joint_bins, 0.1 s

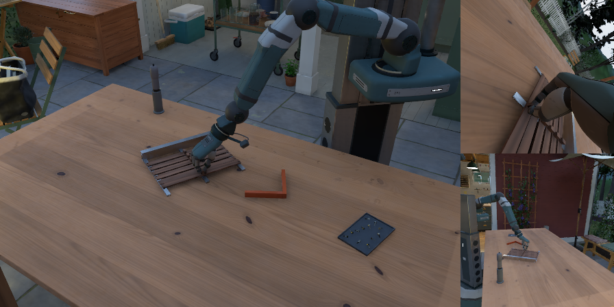R joints 87 67 86 -13 -20, 96 -644 30, -21 -9 -97, 33 -94 2, 0, tips 16 38 124, 16 55 126, 7 45 63. Torso joints 711. Base. Camera 1280 -723 880, -82 12 -55, 15 99 -1

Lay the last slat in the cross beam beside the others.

128 128 128 128 129 1 128 128 128 128 128 128 128 128 128 128 128 128 128
